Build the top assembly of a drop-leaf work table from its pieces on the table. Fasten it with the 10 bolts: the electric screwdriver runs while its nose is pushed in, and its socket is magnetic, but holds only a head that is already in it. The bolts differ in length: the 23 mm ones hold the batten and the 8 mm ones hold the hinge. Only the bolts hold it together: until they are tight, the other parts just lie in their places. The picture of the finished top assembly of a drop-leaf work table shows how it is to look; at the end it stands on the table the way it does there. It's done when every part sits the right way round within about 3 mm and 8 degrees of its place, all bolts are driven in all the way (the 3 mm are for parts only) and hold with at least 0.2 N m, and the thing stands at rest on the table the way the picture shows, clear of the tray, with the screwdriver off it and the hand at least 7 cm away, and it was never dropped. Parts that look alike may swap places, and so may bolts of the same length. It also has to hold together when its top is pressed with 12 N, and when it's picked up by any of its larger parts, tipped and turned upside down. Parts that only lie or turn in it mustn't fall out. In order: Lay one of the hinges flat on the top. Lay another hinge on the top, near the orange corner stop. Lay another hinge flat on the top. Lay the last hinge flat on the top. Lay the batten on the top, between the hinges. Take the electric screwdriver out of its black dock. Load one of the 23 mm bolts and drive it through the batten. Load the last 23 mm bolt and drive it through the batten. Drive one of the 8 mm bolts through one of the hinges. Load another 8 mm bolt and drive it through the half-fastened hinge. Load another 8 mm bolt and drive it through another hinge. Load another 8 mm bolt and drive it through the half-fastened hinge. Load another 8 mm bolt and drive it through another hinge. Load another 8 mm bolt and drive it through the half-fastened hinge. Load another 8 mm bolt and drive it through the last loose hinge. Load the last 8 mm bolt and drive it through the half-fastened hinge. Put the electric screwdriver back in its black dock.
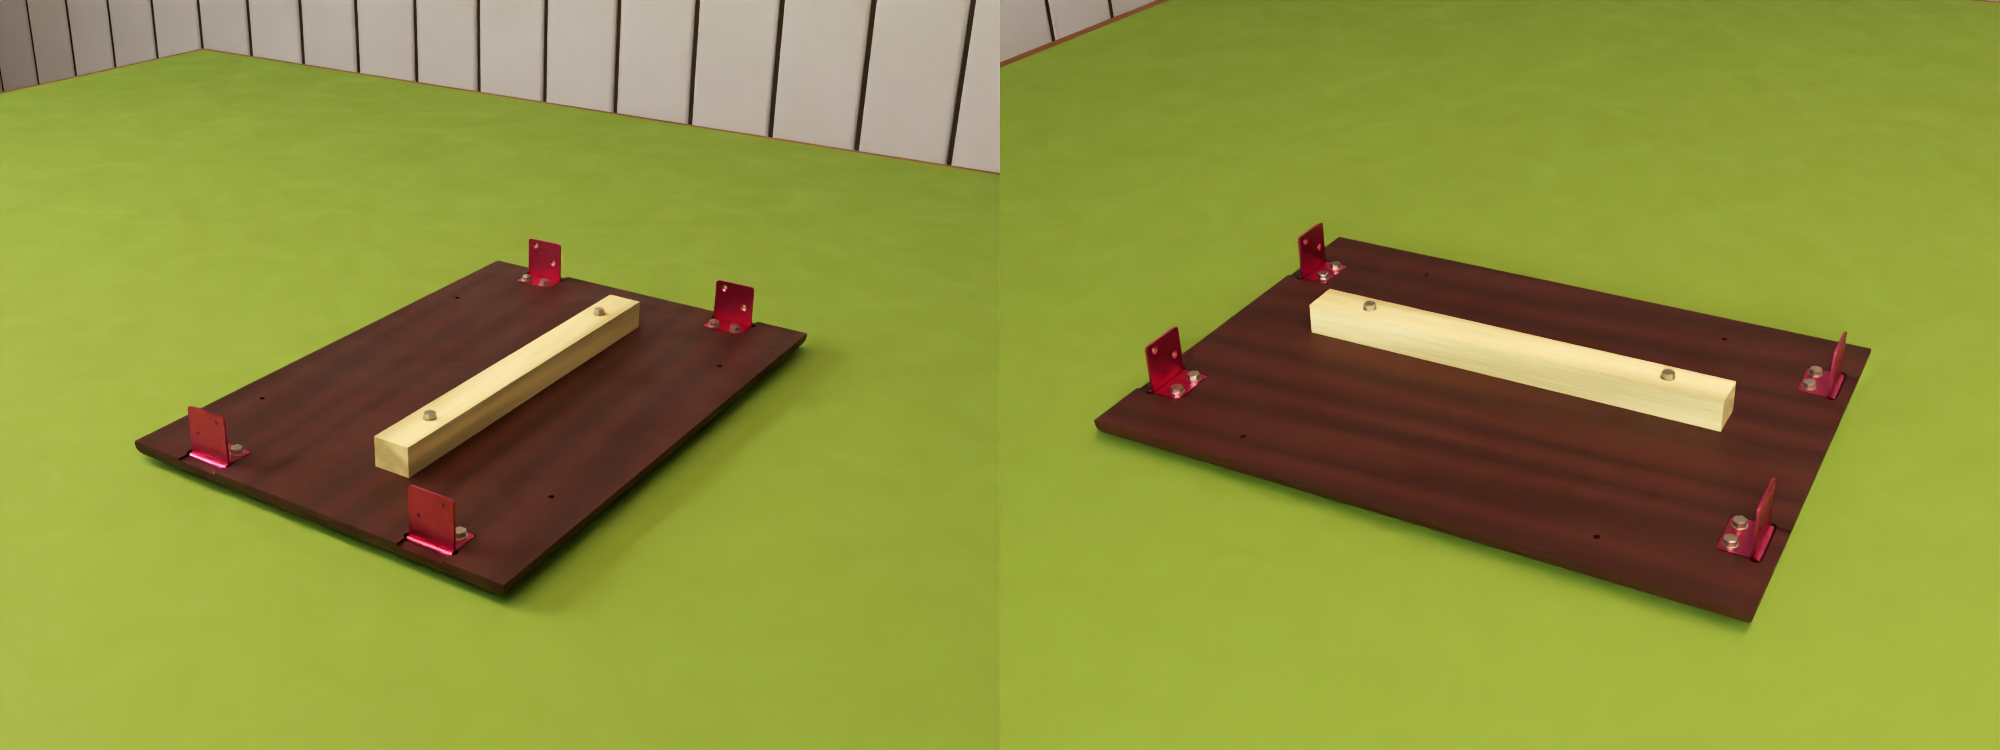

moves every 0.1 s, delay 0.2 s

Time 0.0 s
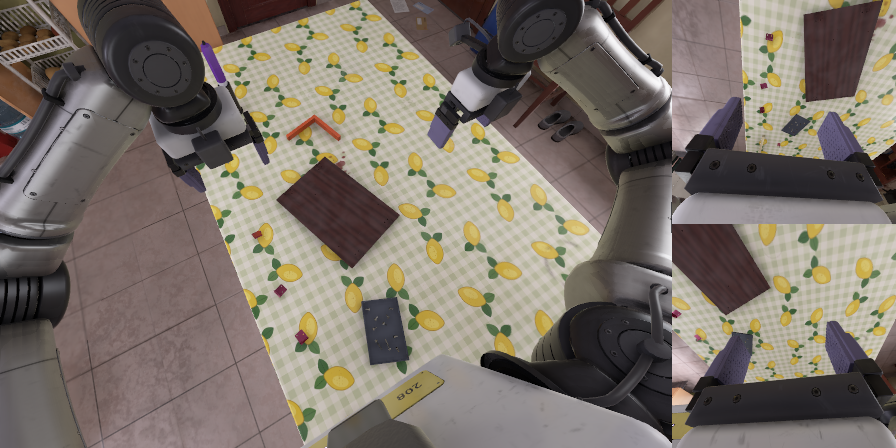C569 R565583328496600502589502545094e632575306 L464581302503600498587498548094e409567253

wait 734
R500497500 L500497500
R500492500e500492500 L500492500
R500487500e501485499 L500487500
R500482500e501481499 L500482500
R500478500e500478500 L500479500e500478500
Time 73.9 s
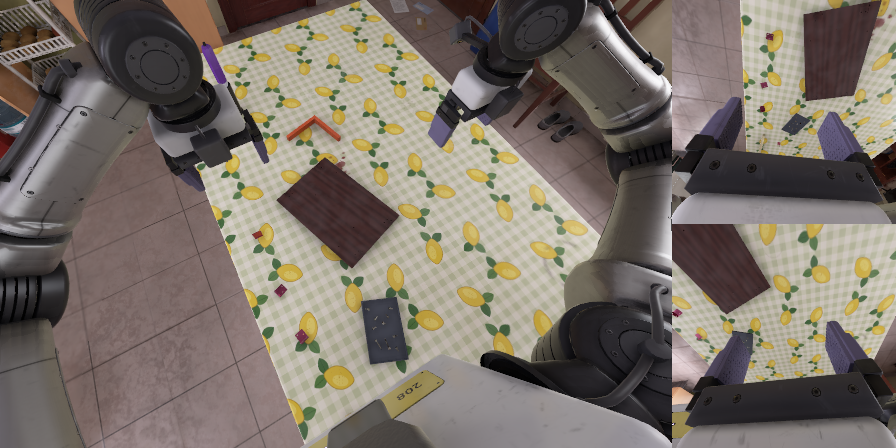C569 R565582328496600502589502545094e631575306 L464580302503600498587498548094e409567253

R500474500e500473500 L500474500e500474500
R500471500e500470500 L500470500e500470500
R500467500e500467500 L500467500e500467500
R500466501e500465499 L500466500e500466500
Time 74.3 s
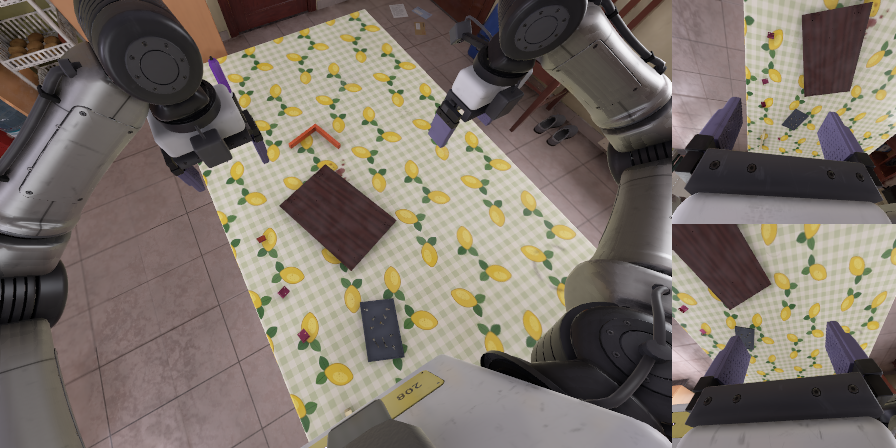C569 R559585329497600502589502545094e626579307 L458583303503600498587498548094e403571254

R500465501e500464499 L500465501e500465500
R500464500e500464498 L500465500e500464500
R500465500e499465498 L500465500e500465500
R500466500e499466498 L500466500e500466500
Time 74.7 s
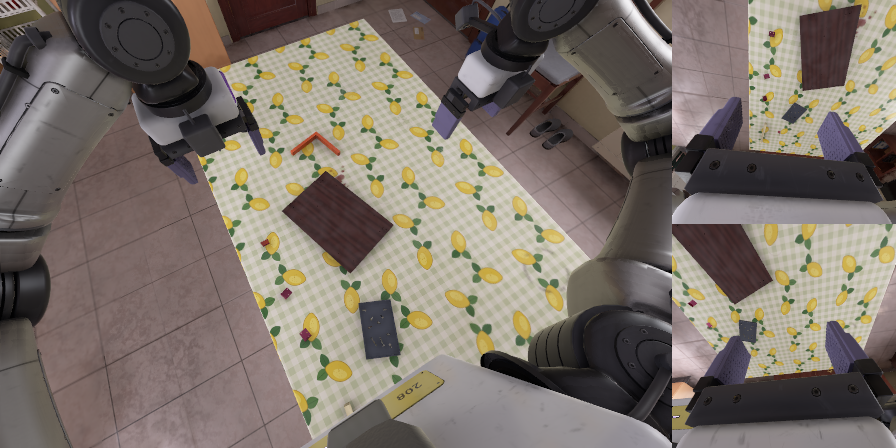C569 R560578330496600502589502545094e627572308 L459576303503600498587498549094e405564255

R500469500e499468497 L500468500e500468500
R500472500e499472497 L500472500e499472500
R500475500e499476497 L500476500e499476501
R500480500e499480498 L500480500e499480501
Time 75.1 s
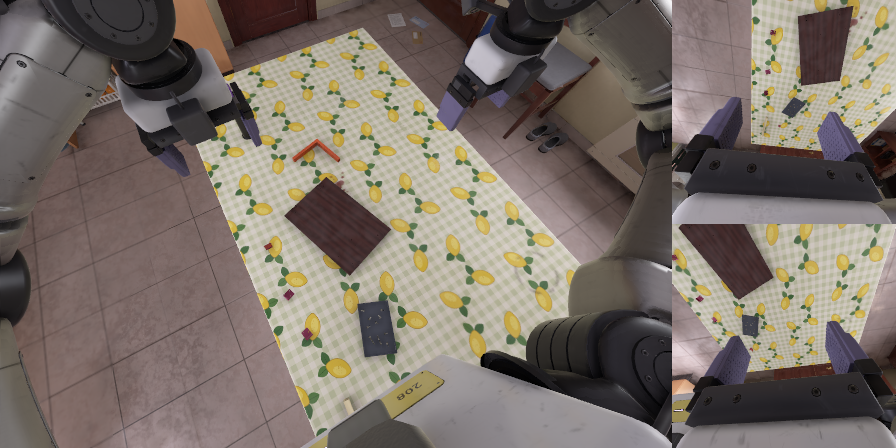C569 R558572327496600502589502545094e625565306 L457570301503600498587498549094e402557252

R500485500e499485497 L500485500
R500491499 L500490500
R500495499e499496498
hold
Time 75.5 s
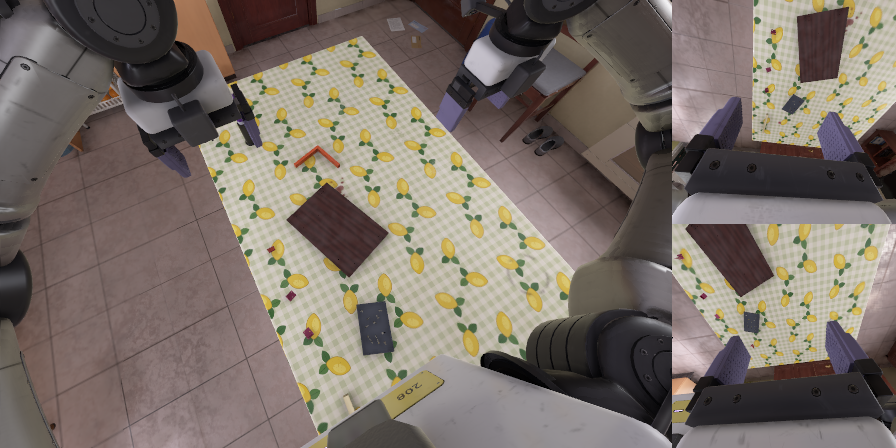C569 R557573332496600502590502544094e624564309 L456570306503600498588498547094e401557258

hold
hold
hold
hold
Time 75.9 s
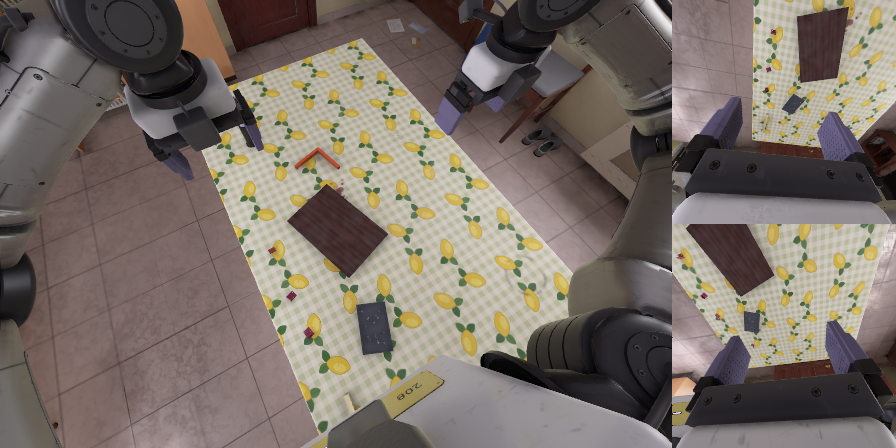C568 R560578329496600502589502546094e627569308 L459576302503600498587498549094e404561253

L500499500
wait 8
L500502499500501500500
L500508497500502500500e496501497
L500517494500505500500e491500493
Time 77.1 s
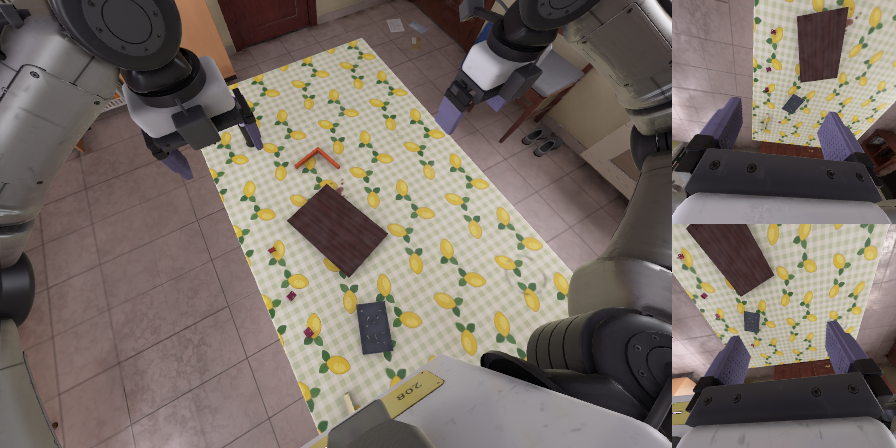C569 R559577330496600502589502545094e626569309 L458575303503600498587498549094e403560254

Re500501500 L500527490500508500500e487499488
L500537486500510500496e484498485
L500544483500512500500e484503485
L501545482500514500494
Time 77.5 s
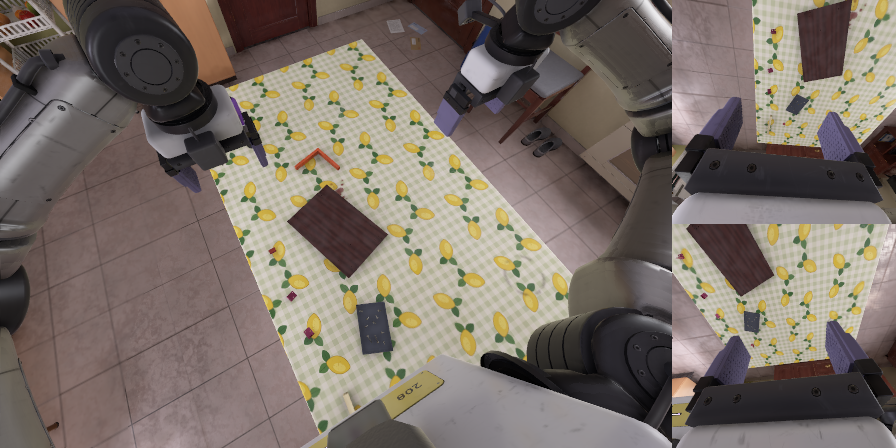C569 R560578330496600502589502545094e627569307 L459583301503600498591498542094e400561251

L501548482500515499504
L500547481500514499490
L499546482500514500500
L499546483500514500497e493523490
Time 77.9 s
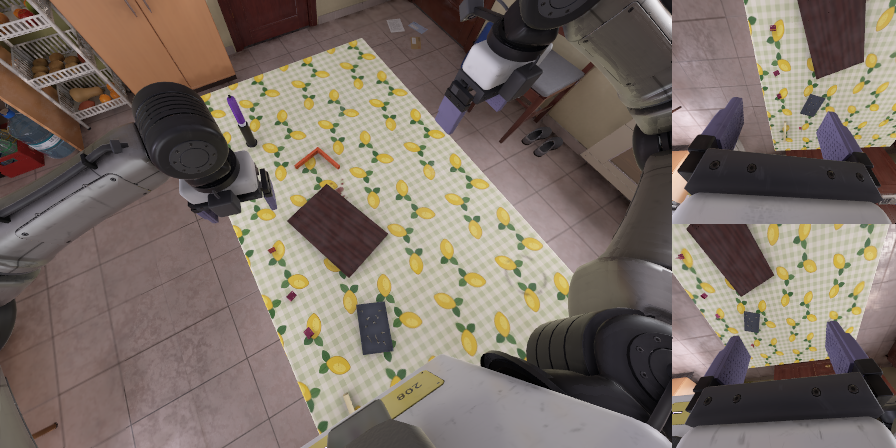C568 R560577329496600502589502546094e627568308 L459603292503600498597498523088e395567244

L499547483499514500500
L499548482499514500505
L500549481500515500500
L501549481500515500507
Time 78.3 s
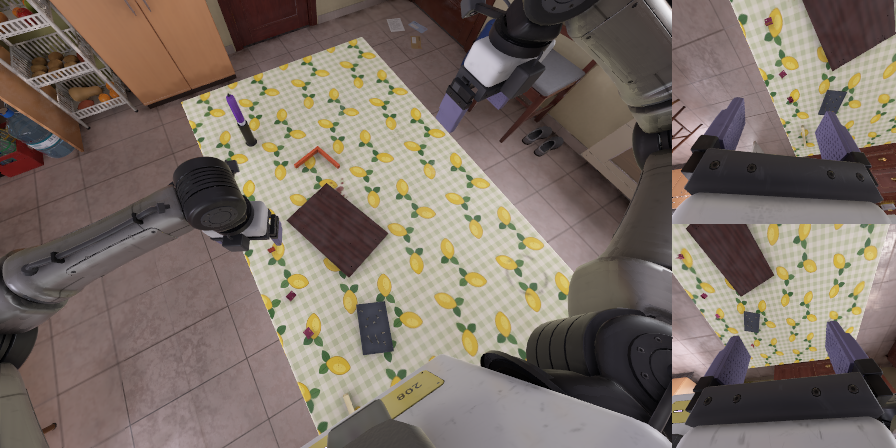C569 R556574330496600502589502545094e623566309 L454621286502600497600498501088e387575241

L501548482500514500500
L500548482500514500505e499522488
L500548482500514500500
L501548482501514500507
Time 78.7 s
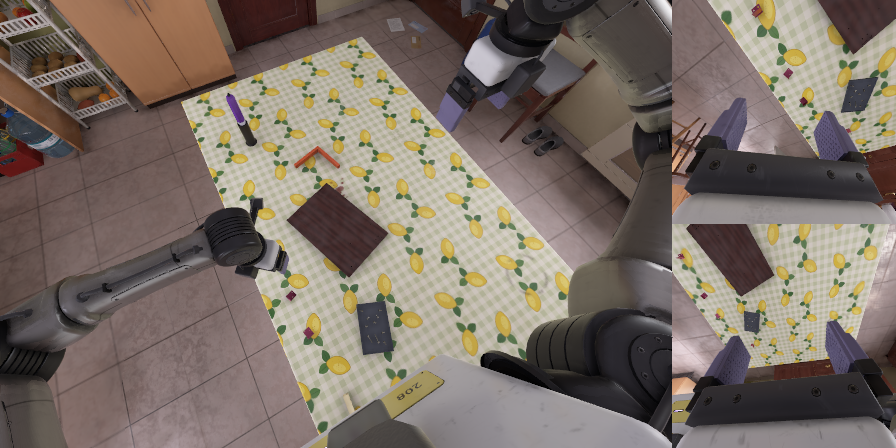C569 R556574330496600502589502545094e623566309 L454642278501600496598498479084e385588236

L501549480500514500500
L501549480500514500500
L500549481500514500500e504519490
L499548482500513500496
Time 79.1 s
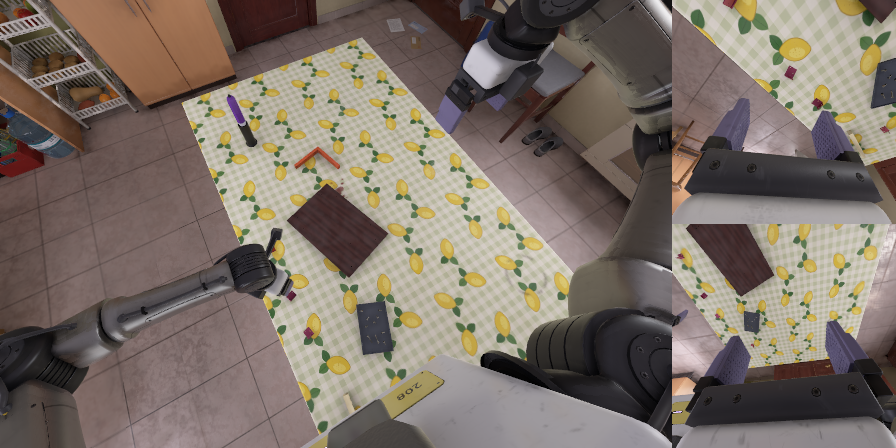C569 R559577330497600502589502545094e626568308 L458666269500600496591498458077e389600230

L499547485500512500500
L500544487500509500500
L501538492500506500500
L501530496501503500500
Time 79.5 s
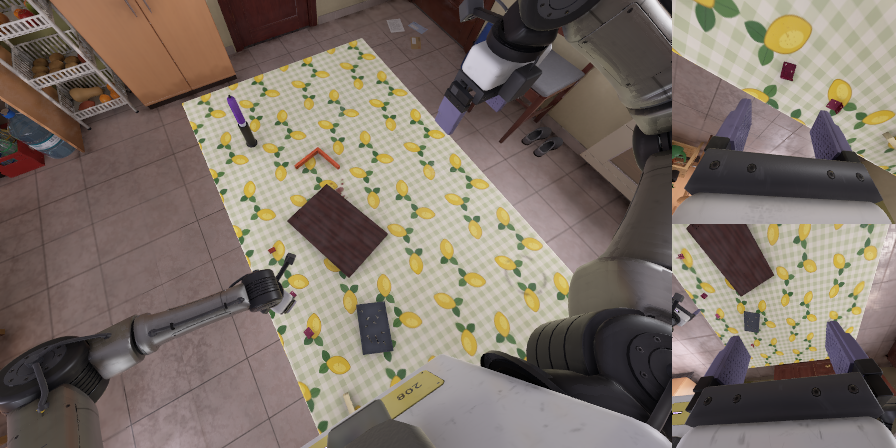C569 R559577330496600502589502545094e626568308 L457689262499600496581498441073e392610226

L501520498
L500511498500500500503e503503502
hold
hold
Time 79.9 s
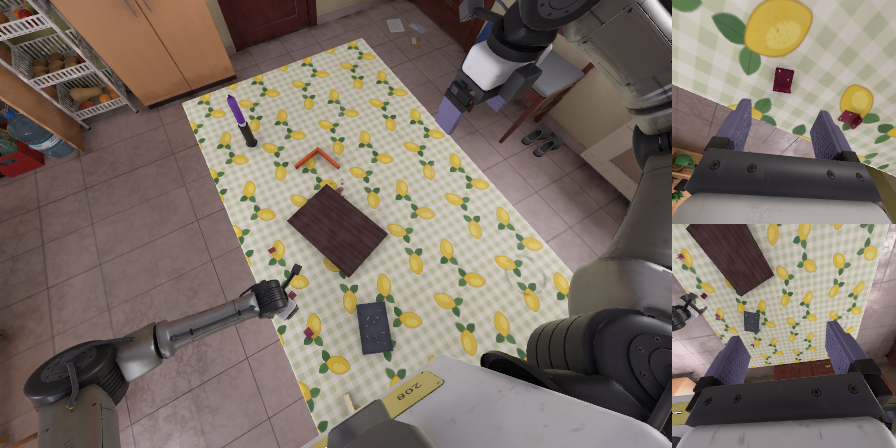C569 R559577330497600502589502545094e626568308 L457702259499600497577499436073e395617224

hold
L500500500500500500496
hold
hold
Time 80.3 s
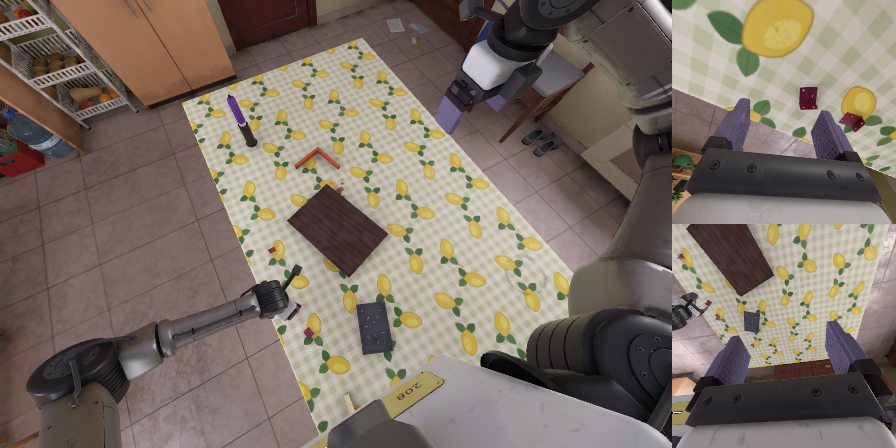C569 R559577330496600502589502545094e626568308 L457703259499600496577498436076e395616225

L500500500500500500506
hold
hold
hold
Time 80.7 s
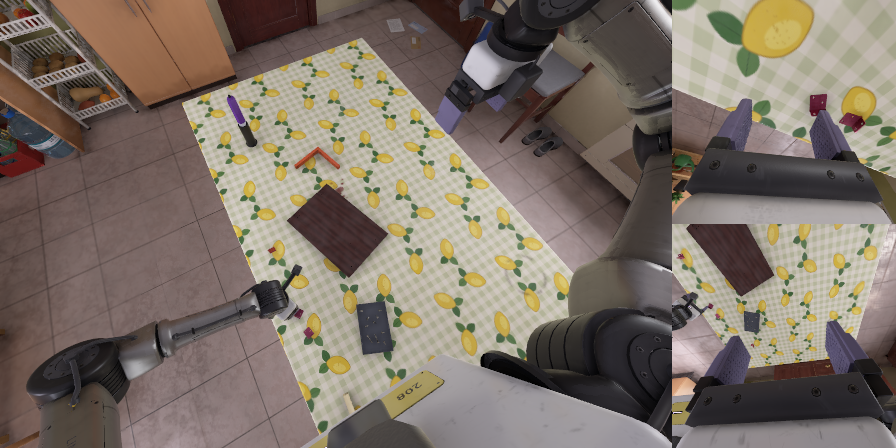C569 R559577330496600502589502545094e626568308 L457703259499600496577498436072e395616225

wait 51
L500499499500500500497
L502498497500499500500
L504495493500497500490
L508491487500494500500
L511488483500491500500
L513490480500488500492
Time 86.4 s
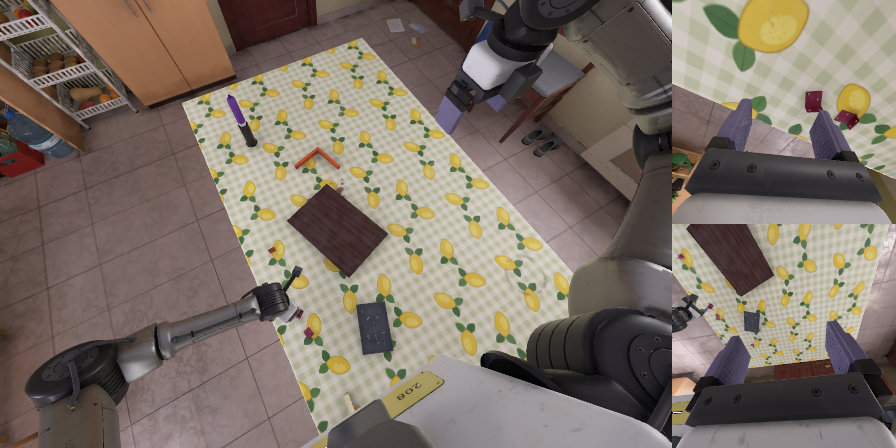C569 R559577330496600502589502545094e626568308 L459702257499600496579498439068e395617224

L512495481500487500487
L509503485500489500500
L506509490500491500500
L504512495500494500500
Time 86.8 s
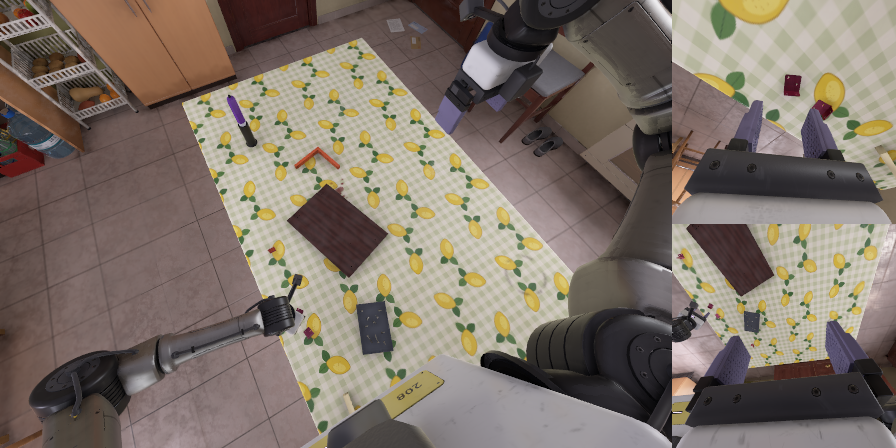C569 R559577330496600502589502545094e626568308 L464698249500600496589498453049e395620219

L501511499500497500500
L500506501
L500501501500500500503
hold
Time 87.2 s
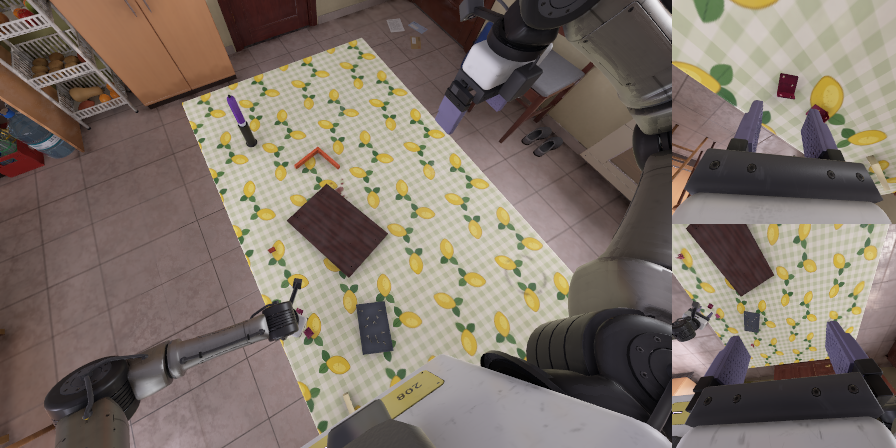C569 R559577330497600502589502545094e626568308 L465703247500600496592498461049e396624217

hold
hold
L500500500500500500495
hold
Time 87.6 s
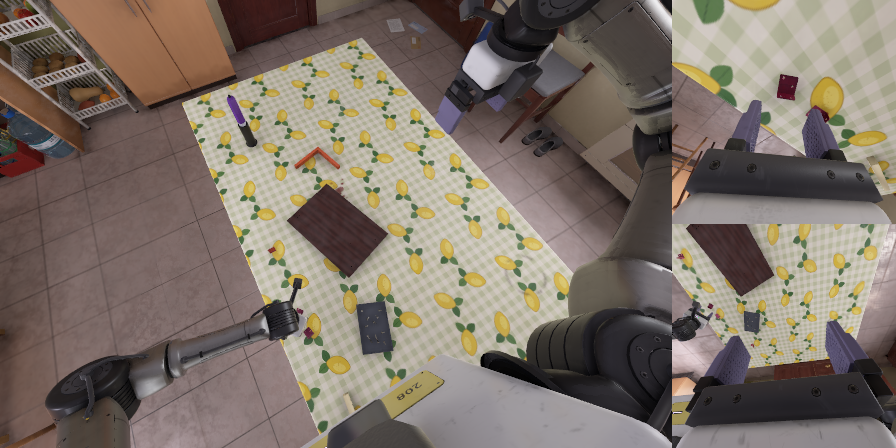C569 R559577330496600502589502545094e626568308 L465703247500600496592498460052e397624217

hold
L500500500500500500505
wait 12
L500500500500500500497
L500502500
L500505500500500500490
L500508500
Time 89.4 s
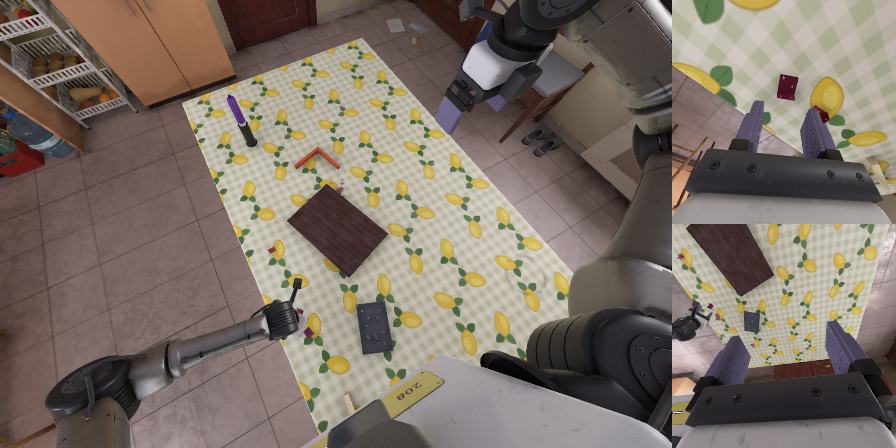C569 R559577330496600502589502545094e626568308 L465703247500600496592498460047e397624217

L500511500
L501513500500500500495
L501514500e505503502
L501511500
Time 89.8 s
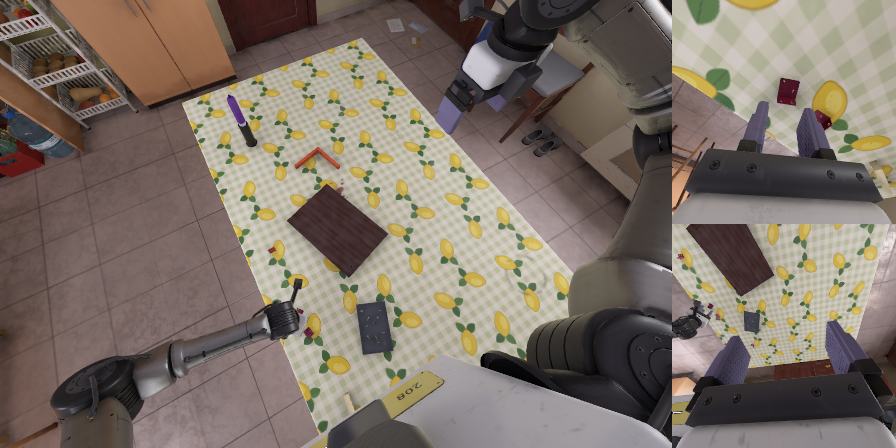C569 R559577330496600502589502545094e626568308 L465706247500600496592498460037e398625217

L500508501
L500506500
L500504499
hold
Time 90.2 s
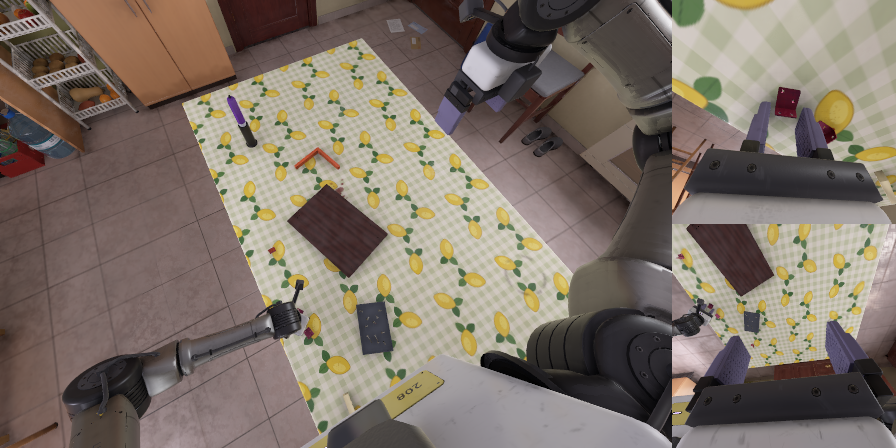C569 R559577330496600502589502545094e626568308 L466712247500600496592499461034e400627217

hold
L500500500500500500466
hold
hold
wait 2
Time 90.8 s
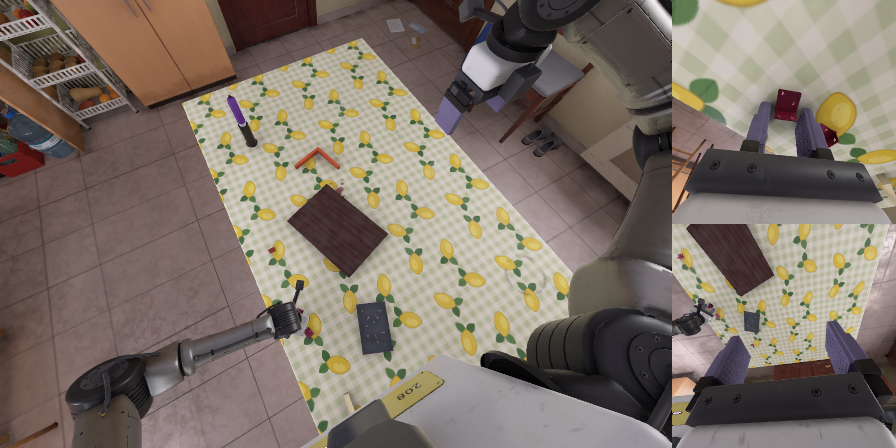C569 R559577330496600502589502545094e626568308 L466713247500600496592498461034e400628217

hold
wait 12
L500499500
L500497501
L500493501
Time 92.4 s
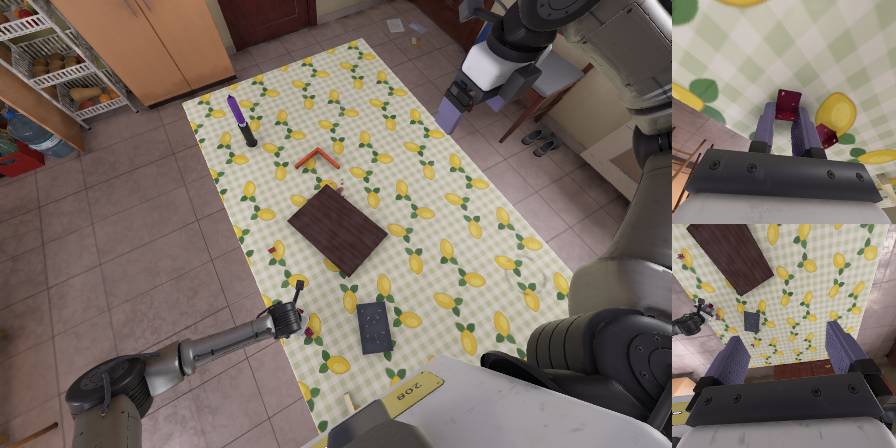C569 R559577330496600502589502545094e626568308 L466713247500600496592498461023e400628217

L500486500
L499482499
L499481500
L500482501
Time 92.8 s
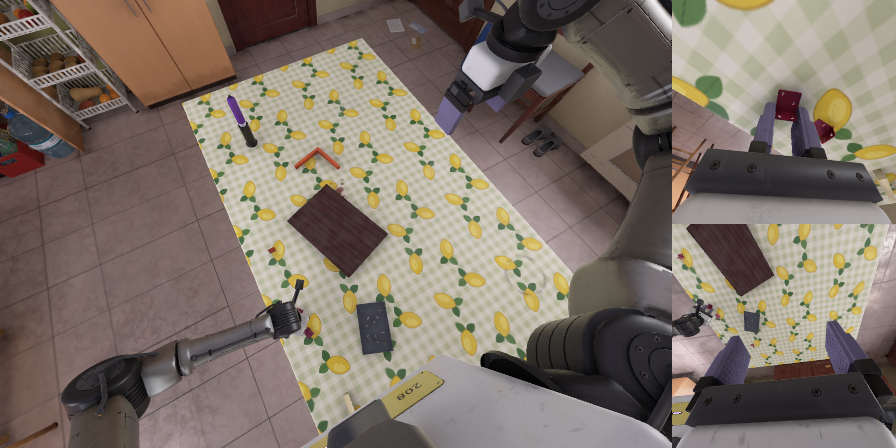C569 R559577330496600502589502545094e626568308 L466709247500600496592498461023e399627217

L501487500
L500493500
hold
hold
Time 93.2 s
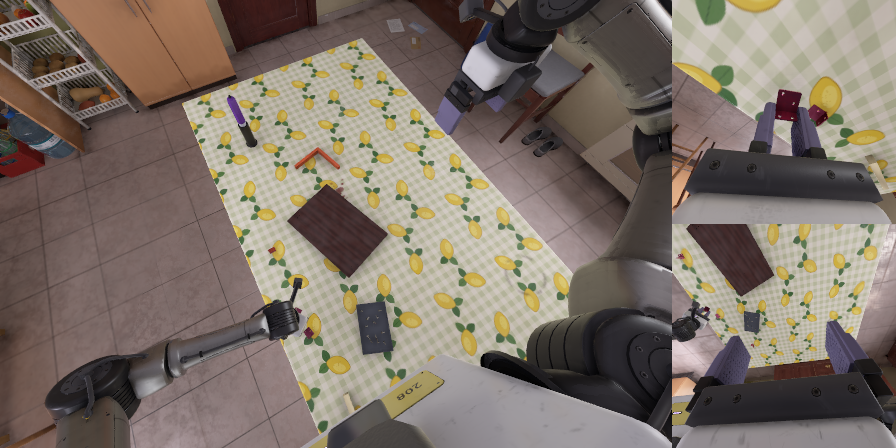C569 R559577330496600502589502545094e626568308 L466702247500600496592498460023e397624217

hold
hold
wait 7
R500497500 L500496500e499495503
R500489500e499492501 L500489500e499488503
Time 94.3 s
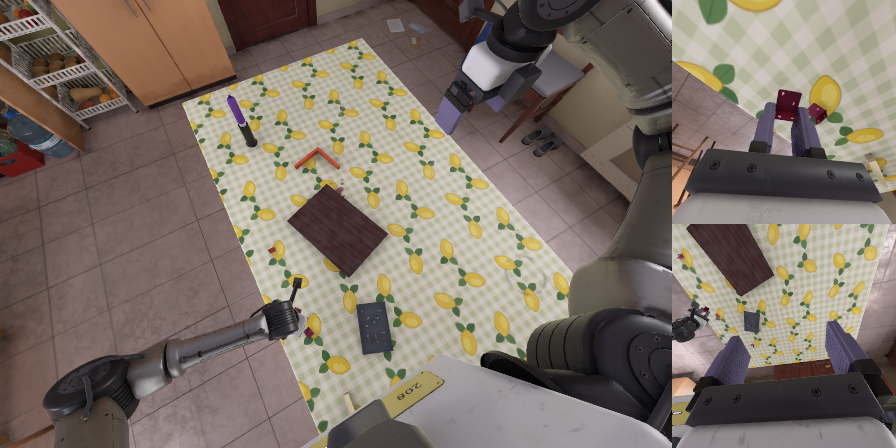C569 R559577330496600502589502545094e626568308 L466701247500600496592498461023e396624217

R500482501e499484501 L500483500e500482501
R500481501e500481500 L500481500e501480499
R500485500e500484500 L500485500
R500492499 L500492500
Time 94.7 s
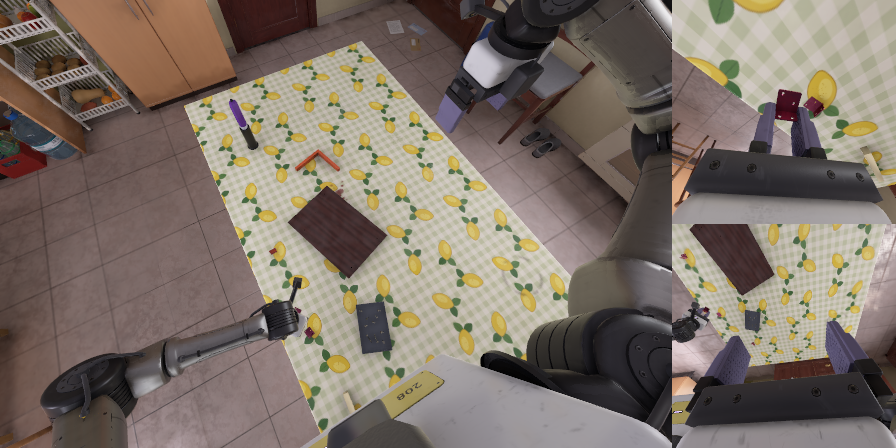C568 R559577329496600502590502544094e626570307 L465701247500600496591499459023e395624219

hold
hold
hold
hold
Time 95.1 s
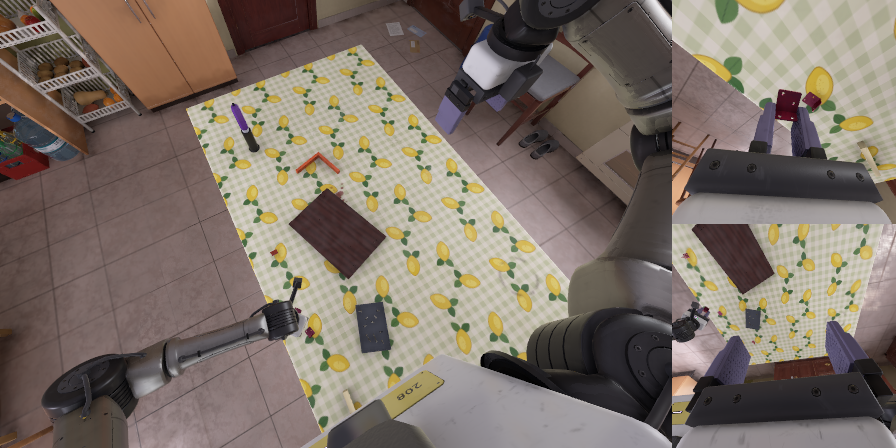C569 R558575331497600502589502545094e625567309 L464699248500600496592498460023e395621220

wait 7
B501500502
B510500512
B524500528
B539499545
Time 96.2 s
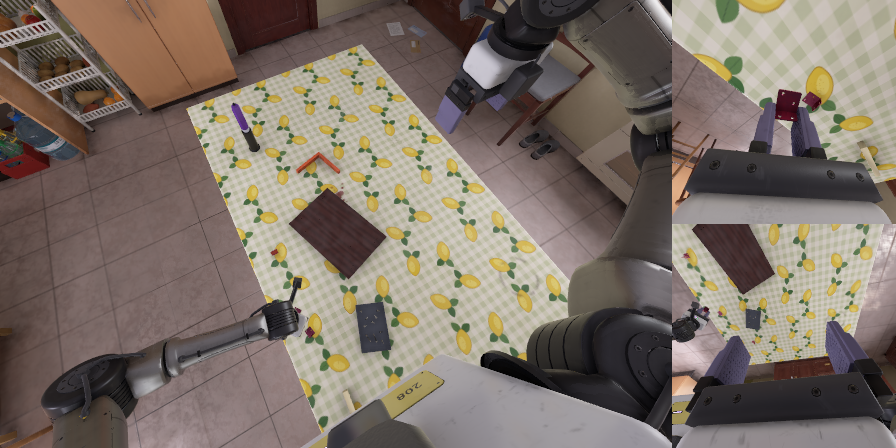C569 R560575329497600502589502546094e628567308 L468699245500600496592498461023e399621216

B548498556
B551496559
B546494554
B536494543
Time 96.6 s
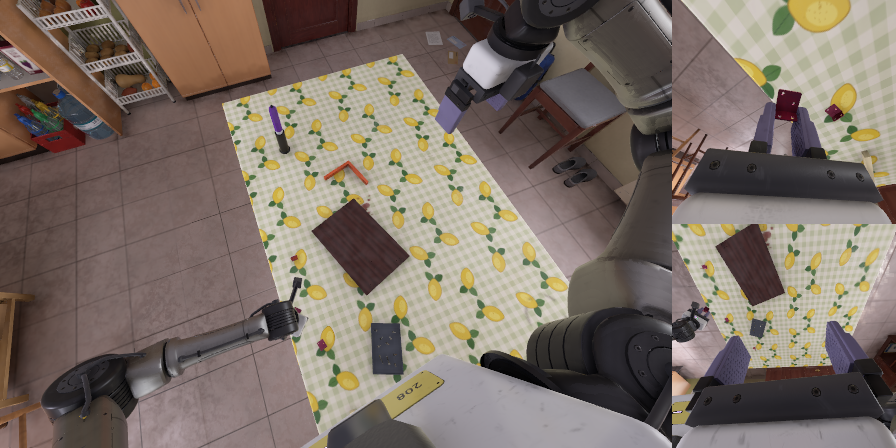C568 R554575334496600502588502547094e625567309 L462699250500600496593499462023e395621220

B521496526
hold
hold
hold
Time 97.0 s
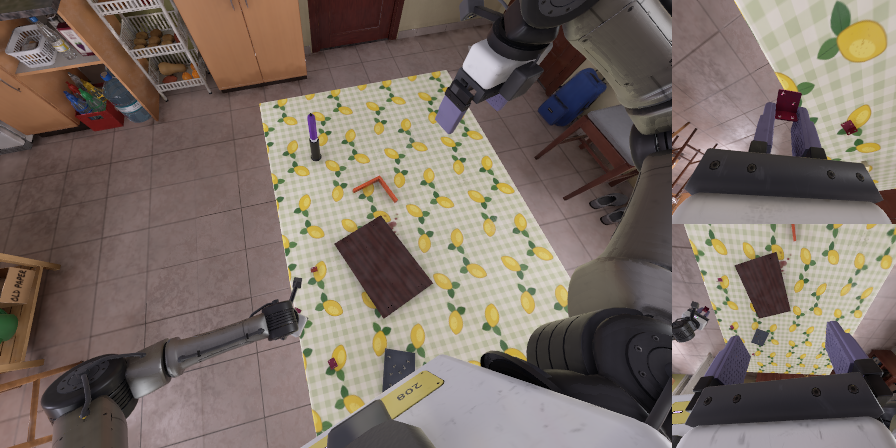C568 R561577333497600502589502546094e629569311 L469701250500600496592499461023e400623219

hold
hold
hold
hold
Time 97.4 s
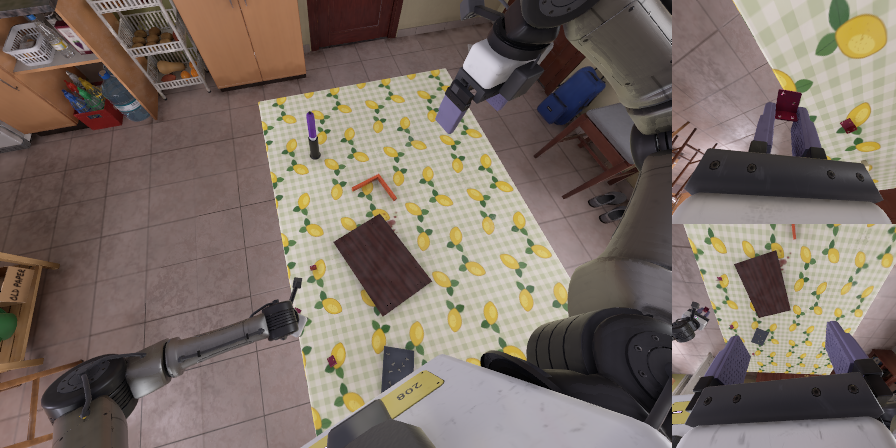C568 R562577333496600502589502546094e629569311 L469701249500600496592499461023e400623220

hold
hold
hold
hold
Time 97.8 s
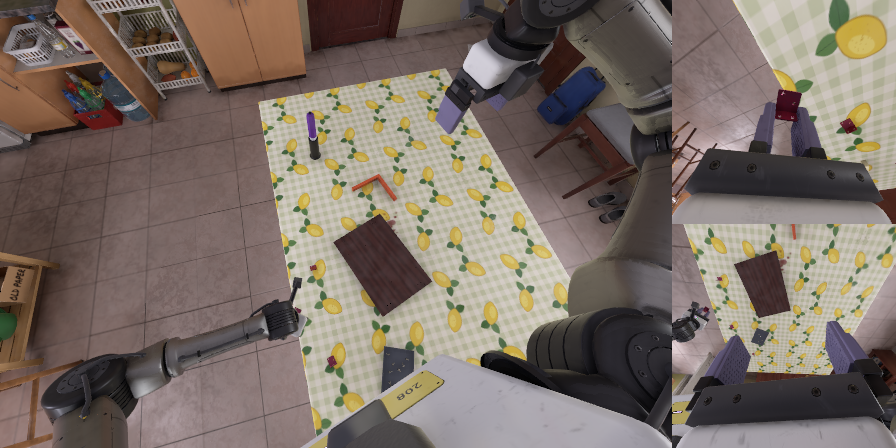C568 R562577332496600502589502546094e629569311 L469701249500600496592498461023e400623220

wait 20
R500501500 L501500501
R498505498499500501500 L504498504502502499500
R496512495498500503493 L509496508504504498500
R492522491497500506500 L517494515508508496500
R489531487496500508486 L526492521511512493500
R487538484494500511500 L532489526513514491500
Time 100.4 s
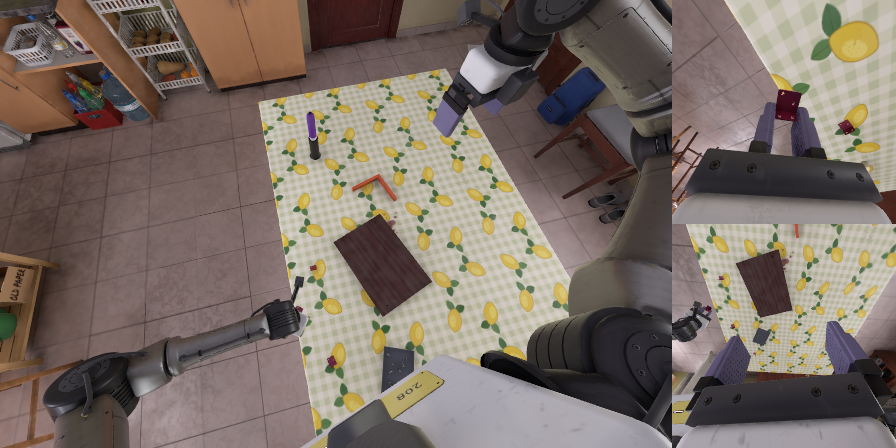C568 R561580332494600501589505546094e630569310 L471700251501600499591498458023e400623221

R486543482493500512479 L534487528514516490500e509498516
R485545481493500512500 L536486529514517488500
R484545481494500513472 L536485529514517487500
R484545480494500513500 L536485528513516486500
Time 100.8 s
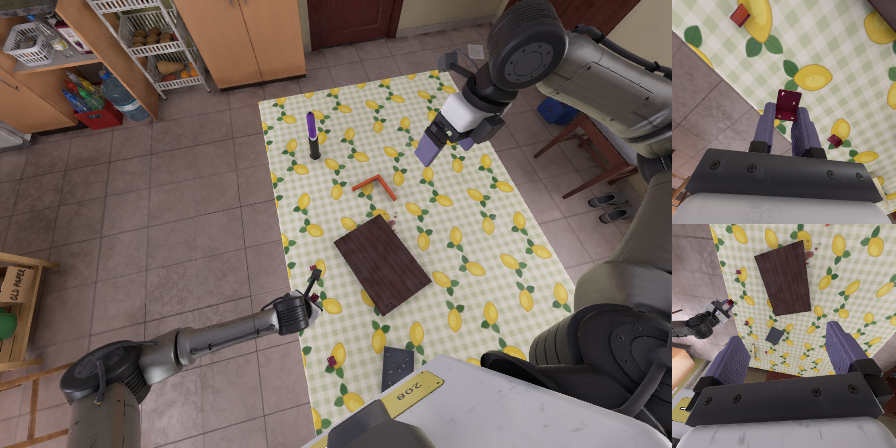C568 R556596325480598493587521545094e635572305 L484696262515598516580498440023e404623226

R485545480493500513478 L536485527512516486500e510495517
R486545480493500513500 L532486524511515487500
R486544480494500512489 L527488521509513488500
R486544480493500512500 L521492514506509491500
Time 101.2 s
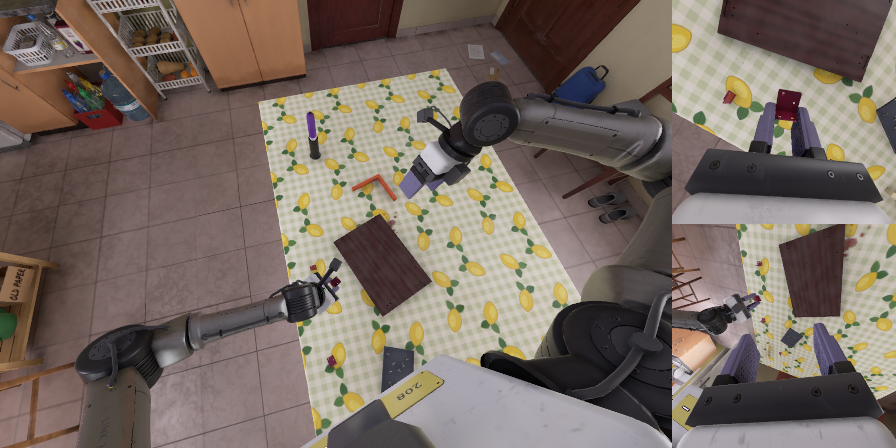C568 R549617316462591483581542541063e639576301 L501689275540588528561497421023e409622233

R486544481493500513493 L513495509503505495500
R485545481493500513500 L506498504501503497500
R484546482494501512493
R484546482494501512500
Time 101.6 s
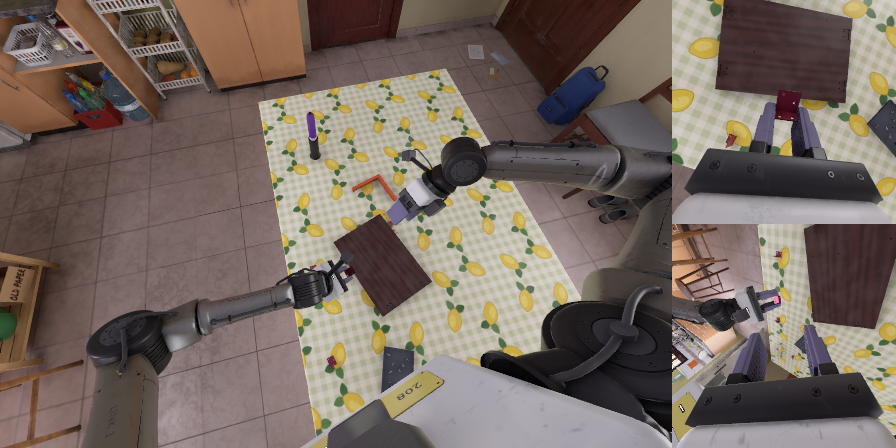C568 R543637308446580473571560536045e639582299 L511685283554579529549498413023e412621239

R485544481494500512493e489528501
R482541480494500511500
R479537481495500509495
R478531481497500506500
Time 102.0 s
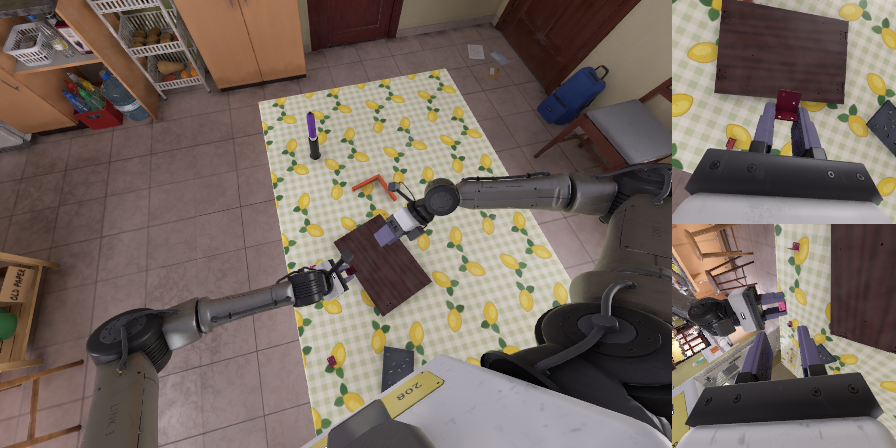C568 R536658299432566466559576529031e635594300 L511685283556578528548498412023e412620239

R479524484498500504500
R483516490
R488509495
R494504498
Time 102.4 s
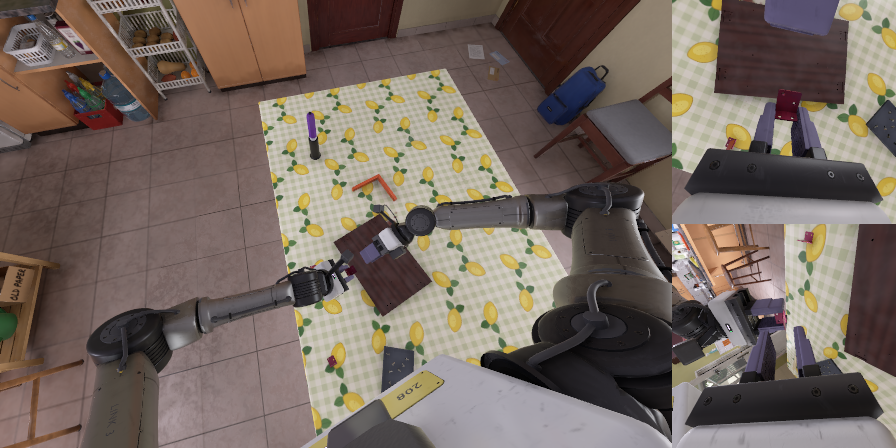C568 R527673291426556463550583524026e628608299 L511685283556578528548498412023e413620239

R499501499500500500503
R501500500
hold
R500500500500500500495
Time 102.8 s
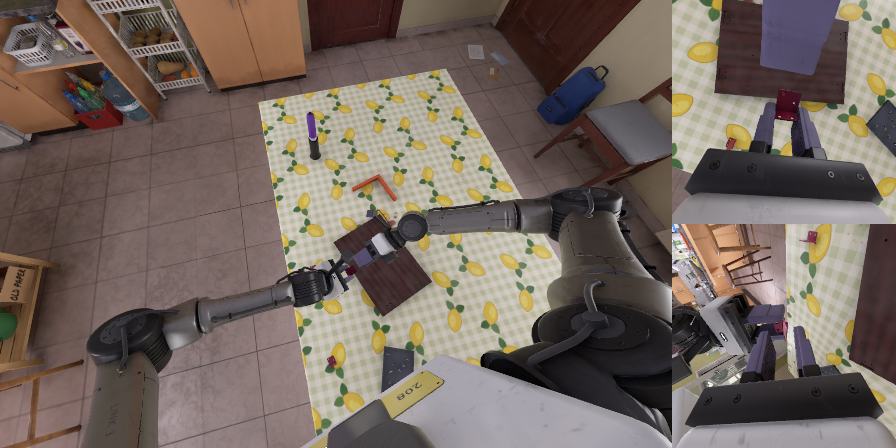C568 R523675290426555463550583524026e625611299 L511685283556578528548498412023e412620239

hold
hold
R500500500500500500505
hold
hold
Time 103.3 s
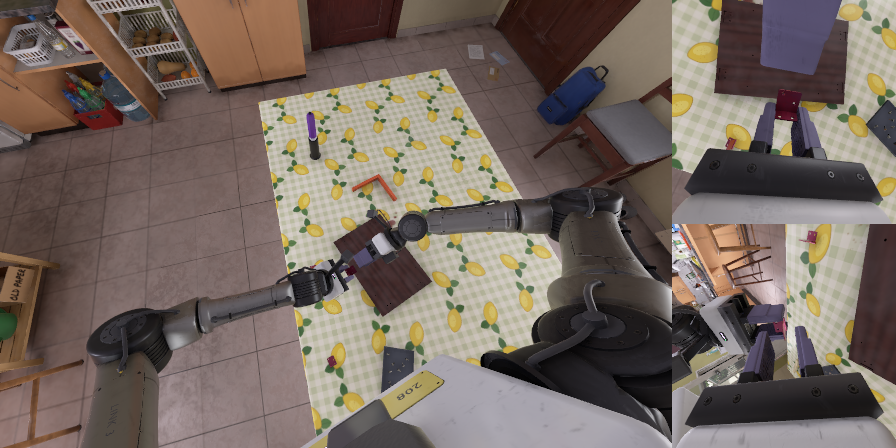C568 R524675290426555463550583524025e625611299 L511685283556578528548498412023e412620239

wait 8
R500500500500500500503
R499500499
R498501498500500500492
R495503497
R492505496500501500487
R490506495
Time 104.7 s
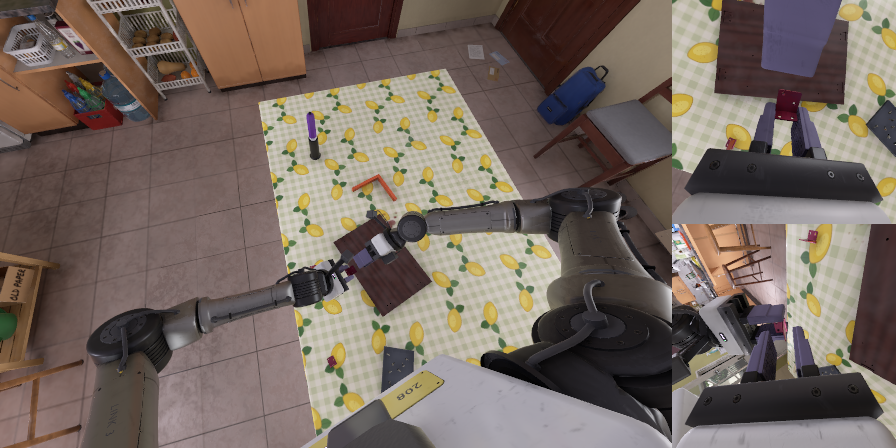C568 R523676289426555463550583524026e625612299 L511685283556578528548498412023e412620239

R490507494
R491506495e492506504
R493505496
R496504498
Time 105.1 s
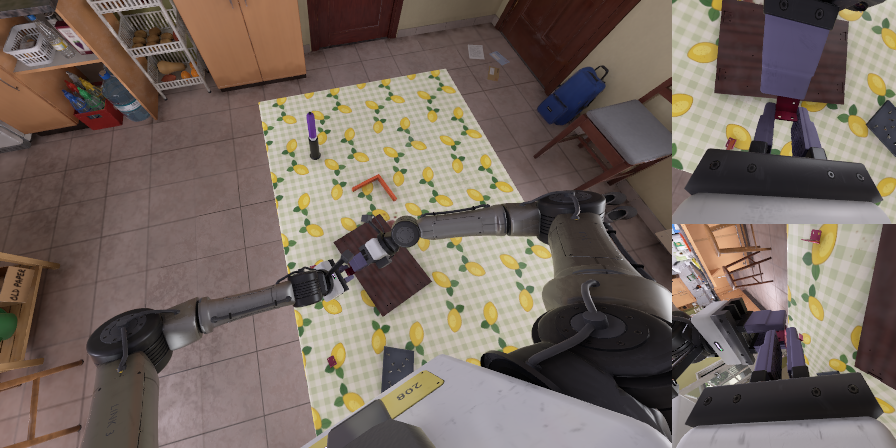C568 R519678287425555463550583524011e622615300 L511685283556578528548498412023e412620239

R498502499
R499501499 L500500500
hold
hold
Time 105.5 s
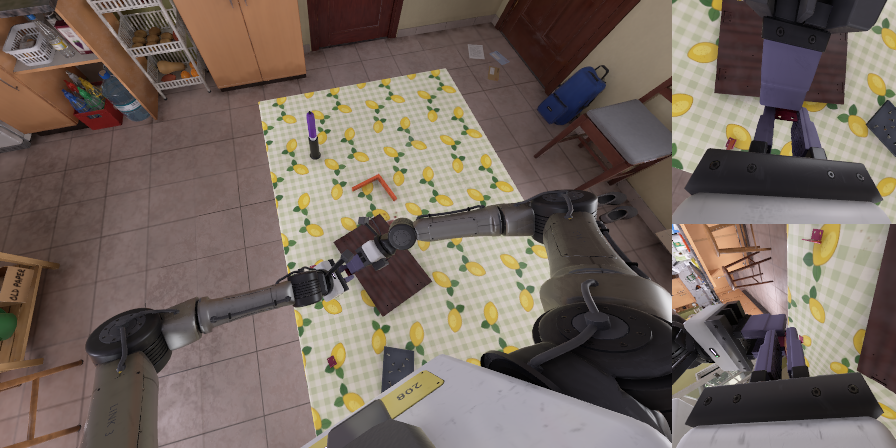C568 R517679286425555463550583524011e620616301 L511685283556578528548498412023e412620239

R500500500500500500489
hold
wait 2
L500500500500500500515
L500500500500500500513
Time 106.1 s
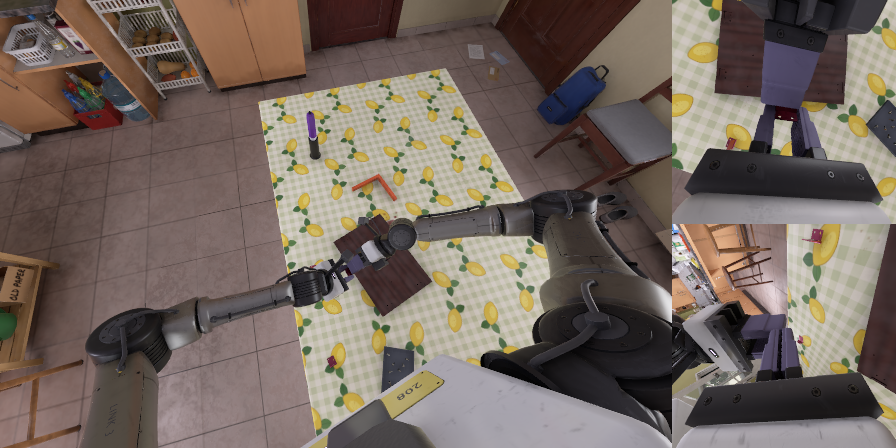C568 R517680286425556463550583524001e620616301 L511685283556578529548498412023e412620239

hold
hold
hold
hold
